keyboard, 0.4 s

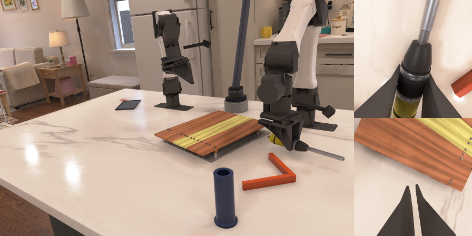R 31 236 1102, 12 90 -42, -21 -39 -90, 8. L 296 384 790, -1 100 1, -79 0 -61, 31. Camera 411, -3 32 95, 100 10 0

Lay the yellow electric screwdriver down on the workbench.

L> d1 f14 s1 x5
